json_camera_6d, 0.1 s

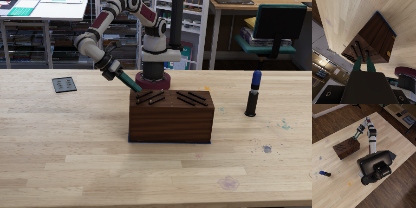R -71 -56 1390, 69 59 43, -51 -3 86, 16. Camera 808, 4 -88 -48
{"arm": {"position": [-0.071, -0.056, 1.390], "rotation": [-0.519, 0.807, -0.282, -0.511, -0.029, 0.859], "gripper": 0.016}}

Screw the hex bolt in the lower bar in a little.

{"arm": {"position": [-0.070, -0.055, 1.390], "rotation": [-0.434, 0.758, -0.487, -0.711, 0.044, 0.702], "gripper": 0.016}}
